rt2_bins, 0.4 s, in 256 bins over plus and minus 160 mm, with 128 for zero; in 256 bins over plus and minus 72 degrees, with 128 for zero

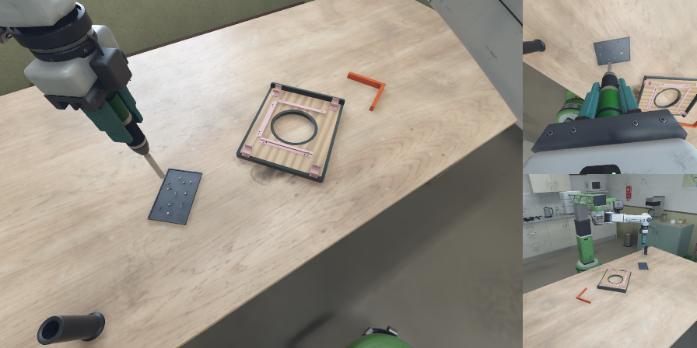R 819 210 282, -1 0 -100, 79 -61 -1, 31. Base. Head -31 59. Camera 500 160 549, 44 -27 -86, -52 -85 0

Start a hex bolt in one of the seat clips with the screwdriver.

0 135 120 88 128 128 125 254 128 128 128 128 128
